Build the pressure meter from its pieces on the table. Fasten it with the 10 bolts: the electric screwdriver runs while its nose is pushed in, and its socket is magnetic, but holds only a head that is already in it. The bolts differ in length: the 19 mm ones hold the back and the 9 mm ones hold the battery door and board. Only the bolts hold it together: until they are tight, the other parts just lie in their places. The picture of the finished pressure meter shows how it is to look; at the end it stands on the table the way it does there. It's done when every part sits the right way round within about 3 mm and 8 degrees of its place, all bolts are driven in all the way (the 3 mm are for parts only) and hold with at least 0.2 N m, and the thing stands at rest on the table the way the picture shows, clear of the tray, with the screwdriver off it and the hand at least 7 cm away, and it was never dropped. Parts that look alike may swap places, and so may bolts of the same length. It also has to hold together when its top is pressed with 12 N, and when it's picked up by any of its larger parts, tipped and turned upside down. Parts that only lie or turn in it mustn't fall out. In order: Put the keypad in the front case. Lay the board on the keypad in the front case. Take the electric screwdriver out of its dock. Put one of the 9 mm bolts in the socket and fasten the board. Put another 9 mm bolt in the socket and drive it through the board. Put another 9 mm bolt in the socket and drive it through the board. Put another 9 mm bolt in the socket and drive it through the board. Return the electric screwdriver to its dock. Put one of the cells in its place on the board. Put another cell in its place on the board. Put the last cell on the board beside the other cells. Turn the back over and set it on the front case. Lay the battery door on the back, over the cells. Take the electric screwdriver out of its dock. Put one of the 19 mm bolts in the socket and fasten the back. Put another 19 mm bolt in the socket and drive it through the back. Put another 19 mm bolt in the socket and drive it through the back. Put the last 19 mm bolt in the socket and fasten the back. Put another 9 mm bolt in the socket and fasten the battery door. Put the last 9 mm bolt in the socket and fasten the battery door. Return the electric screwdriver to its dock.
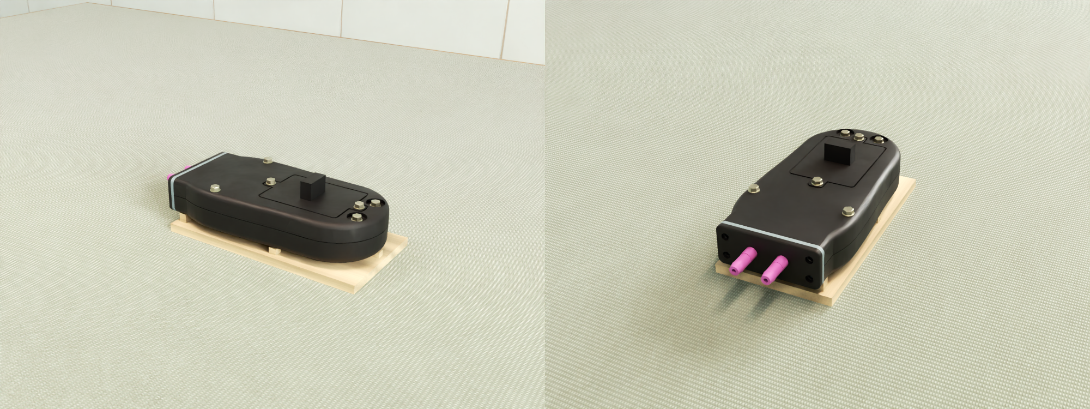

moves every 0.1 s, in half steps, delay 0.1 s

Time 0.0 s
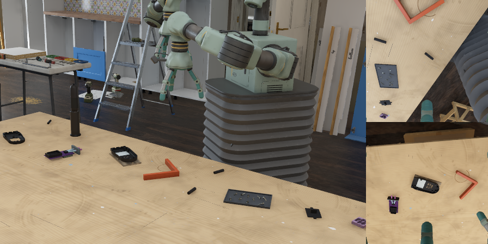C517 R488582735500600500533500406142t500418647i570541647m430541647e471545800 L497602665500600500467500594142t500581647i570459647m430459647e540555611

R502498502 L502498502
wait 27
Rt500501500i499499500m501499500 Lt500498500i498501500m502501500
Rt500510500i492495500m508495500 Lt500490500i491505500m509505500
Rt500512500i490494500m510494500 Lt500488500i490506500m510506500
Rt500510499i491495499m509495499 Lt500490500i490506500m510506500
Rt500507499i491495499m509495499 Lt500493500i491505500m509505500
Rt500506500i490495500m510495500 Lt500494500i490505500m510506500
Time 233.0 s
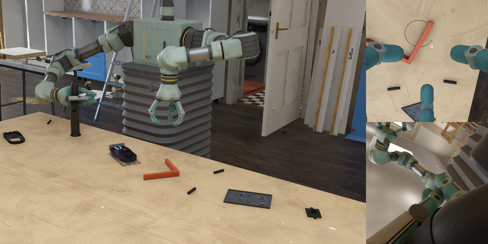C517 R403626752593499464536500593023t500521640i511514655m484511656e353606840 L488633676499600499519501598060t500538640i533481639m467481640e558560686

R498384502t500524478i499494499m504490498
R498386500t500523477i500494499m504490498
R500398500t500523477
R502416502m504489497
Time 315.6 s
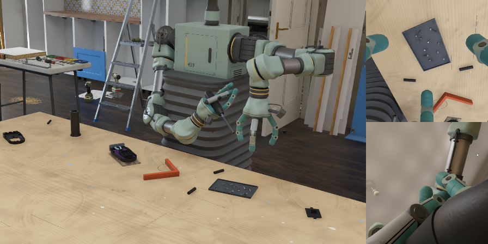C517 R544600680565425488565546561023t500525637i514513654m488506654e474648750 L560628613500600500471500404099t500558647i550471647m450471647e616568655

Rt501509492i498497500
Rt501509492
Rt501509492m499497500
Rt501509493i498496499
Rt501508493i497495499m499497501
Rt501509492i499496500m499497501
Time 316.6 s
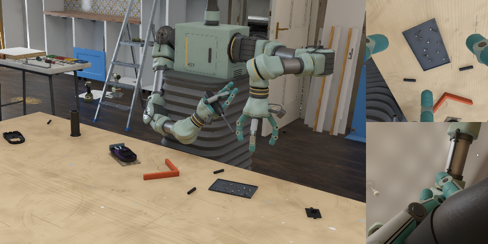C517 R544600680565425488565546561027t500527635i514514656m484509656e474648750 L560628613500600500471500404099t500558647i550471647m450471647e616568655

Rt501509493i499496500m500496499
Rt501509492m498497500
Rt501510491i497494499
Rt501510491i495493498m498496499
Rt501509492m503493498
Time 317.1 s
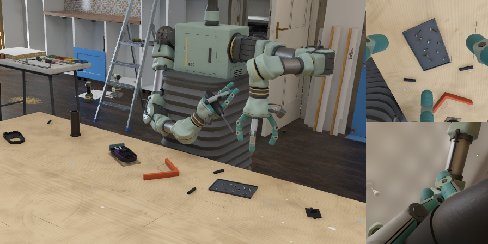C517 R544600680565425488565546561028t500527635i514514656m483510656e474648750 L560628613500600500471500404099t500558647i550471647m450471647e616568655

Rt501509492i496493498m503493497
Rt501509492i497493498m498495498
Rt501509492i499495499m501494497
Rt501509493i500495498m496497499
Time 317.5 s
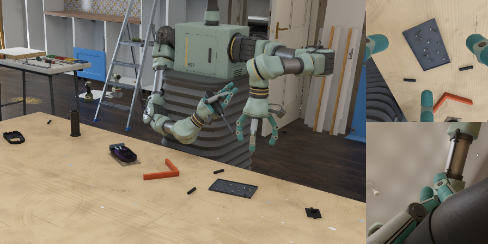C517 R544600680565425488565546561023t500527634i511512655m487506654e474648750 L560628613500600500471500404099t500558647i550471647m450471647e616568655

Rt501509493m494499501
Rt501509492i501495498m492500502
Rt501510491i502496498m492500502
Rt501509491i501495498
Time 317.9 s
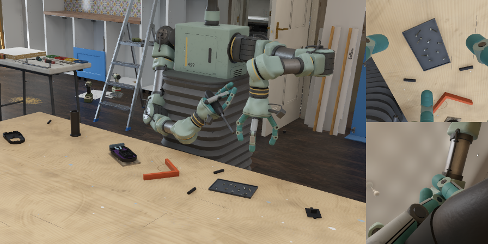C517 R544600680565425488565546561023t500526636i509510653m483509655e474648750 L560628613500600500471500404099t500558647i550471647m450471647e616568655

Rt501509492i502496499
Rt501509493i504498501m498497500
Rt501508493i505500502
Rt501508493i503499501m500497500
Rt501509492i503499501
Rt501508493i502499501
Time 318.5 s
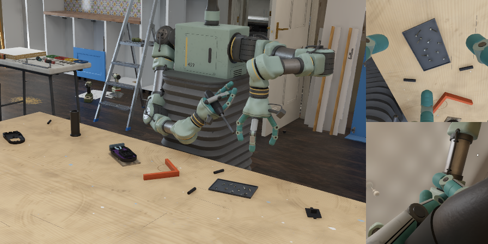C517 R544600680565425488565546561027t500527635i513512654m482509656e474648750 L560628613500600500471500404099t500558647i550471647m450471647e616568655

Rt501508493m503495499
Rt501509493i500498501
Rt501508493i499497500m504495499
Rt501509492i499497500m504494499
Rt501510491m504494499
Rt501509492i499497500
Rt501509492
Rt501509492i500497500
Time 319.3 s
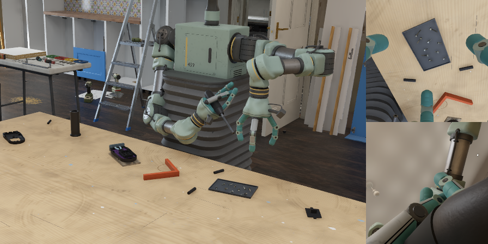C517 R544600680565425488565546561024t500525637i513513655m485508656e474648750 L560628613500600500471500404099t500558647i550471647m450471647e616568655

Rt501509493i501497500
Rt501508493
Rt501509492
Rt501510491
Rt501509492
Rt501509493
Rt501509493
Rt501509492i499496500
Rt501511490
Rt501510491
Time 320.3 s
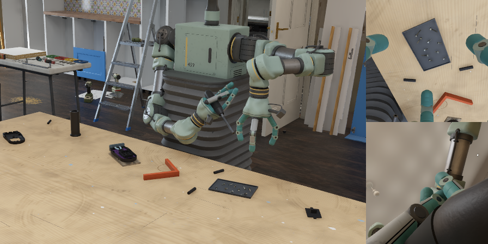C517 R544600680565425488565546561025t500525637i514514656m485508656e474648750 L560628613500600500471500404099t500558647i550471647m450471647e616568655

Rt501510492i500496500m501494498
Rt501509492
Rt501510492
Rt501510491m502494499
Rt501509492i497494499m502494499
Rt501510491m502495499
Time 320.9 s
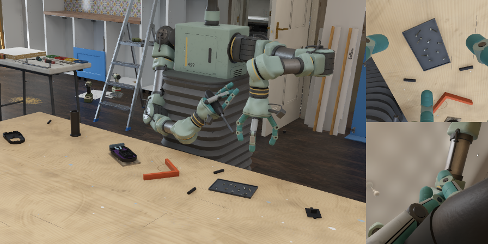C517 R544600680565425488565546561025t500527635i515514656m488506654e474648750 L560628613500600500471500404099t500558647i550471647m450471647e616568655

Rt501509492i497494499m500496499
Rt501509492m498497500
Rt501509493
Rt501508493m498497501
Rt501509492i499495499m498497500
Rt501510491
Rt501509492
Rt501509493i497494498
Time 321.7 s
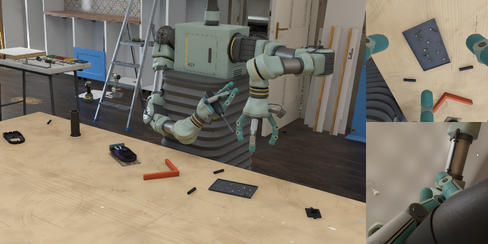C517 R544600680565425488565546561025t500527635i513513655m485508655e474648750 L560628613500600500471500404099t500558647i550471647m450471647e616568655

Rt501509493m501496500
Rt501509492 L497500505500496500500t500495500i496502500m504502500
Rt501510490 L492510510500486500500
Rt501510491m501495499 L481524516500472500500t500491500i493504500m508505500
Rt501510492m500495499 L470544526500454500500t500490500i490506499m510506499
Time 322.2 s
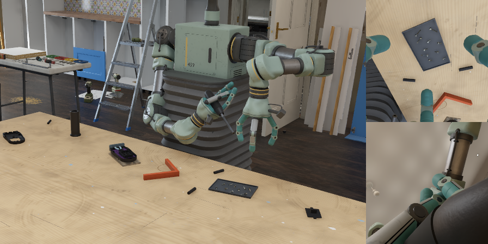C517 R544600680565425488565546561024t500527635i510510654m484509656e474648750 L559629613500600500474500403091t500554647i547473647m453473647e616569655

Rt501509492i501497500m500495499 L459560532498438500500i490506496m510506496
Rt501509492m501495499 L451576542500422500500t500490494i490506492m510506491
Rt501510491 L444586548500412500500t500489490i488507487m512507487e469540486
Rt501508493i502497500m501495499e497496494 L439592553500406500500t500488487i490506490m510506490
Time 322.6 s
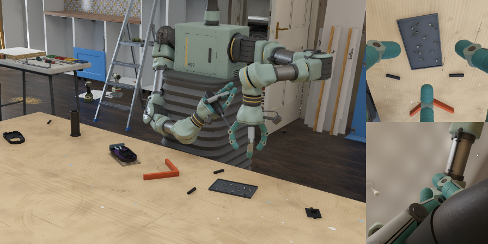C517 R544600680565425488565546561024t500528634i510511654m485508655e474648750 L553638618500600500506500400062t500541643i533481641m467481640e613574653

Rt501508493 L437594553500402500500t500489492i491506494m510505495
Rt501508493i502498501 L435596555498402500500t500493496i491505498m509505499
Rt501508493 L439592553500406500500t500496499i489506500m511506500
Rt501508493m500495500 L446588545498418500500t500497499i489506500m511506500e455556490
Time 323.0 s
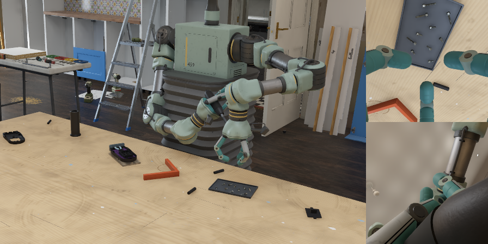C517 R544600680565425488565546561025t500527635i513512655m486508655e473648750 L542655626500600500559500419032t500528633i520489633m481489633e607583651

Rt501508493 L458582537500436500500t500495499i491505499m505503499
Rt501508493i499496499 L474568523500458500500t500490500i495503499m505503499
Rt501508493m499495500 L487552515t500488500i497502500
R501496504t501508493m499496500 L495530507t500495500i499500500m501501500
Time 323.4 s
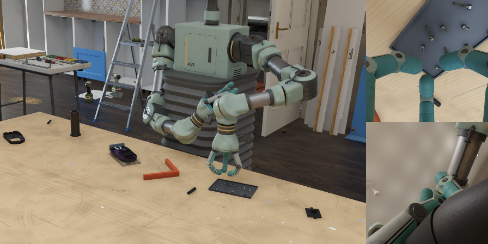C517 R544600680565425488565546560027t500527635i512512655m482509656e473647750 L537667631500600500579500439013t500518633i511493632m488493632e602589651

Rt501508493i499497500m501495499 L499514504t500500499i496503498m504503498
Rt501508493i499496500m503493499 Lt500500498i495503497m506504497
Rt501508493i499497500m501494499
Rt501508493m501494499
